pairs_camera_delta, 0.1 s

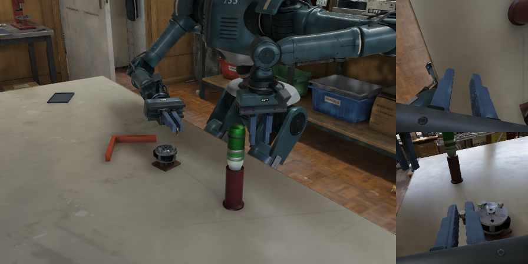R -58 -15 1074, 41 54 -73, -90 10 -43, 11. L 147 16 954, 1 92 40, -99 7 -15, 24. Base. Camera 499, 0 -92 -40

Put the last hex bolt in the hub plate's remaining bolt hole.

R: position x=-1 y=+0 z=+0 rotation rx=+0.1 ry=+0.0 rz=+0.1 grip=-3 | L: position x=+0 y=+0 z=+0 rotation rx=-0.5 ry=+0.2 rz=-0.2
